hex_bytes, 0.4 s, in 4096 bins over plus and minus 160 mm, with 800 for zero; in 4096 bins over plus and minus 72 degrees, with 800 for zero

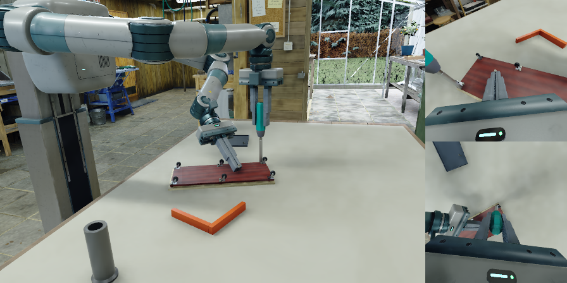R 143 239 938, 0 100 0, 81 0 -58, 28. L 56 364 874, 41 61 -68, -86 0 -51, 2. Base. Camera 1156, -2 30 95, 100 5 0

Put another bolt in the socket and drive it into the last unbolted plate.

7FC7FA79F800800800FF9800800800800800800FFF800800800
